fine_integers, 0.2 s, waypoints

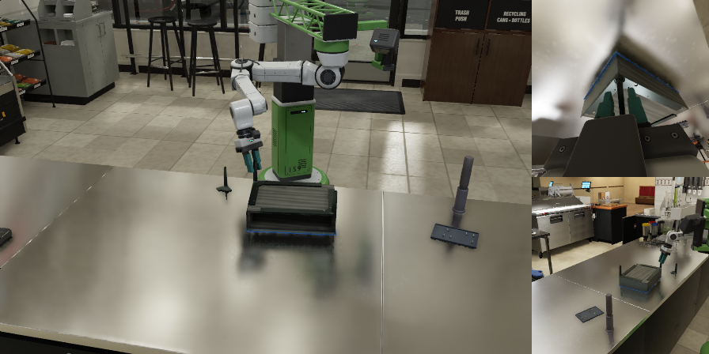R 558 -401 140, 32 13 -94, -38 92 0, 26. Base. Camera 2193 -878 965, -85 27 -45, 31 95 -1
55783,-40139,13999,-5440,27439,966,2647,0,0,0

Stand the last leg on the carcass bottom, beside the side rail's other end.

55796,-40123,14007,-5441,27445,937,2692,-21,-8,0
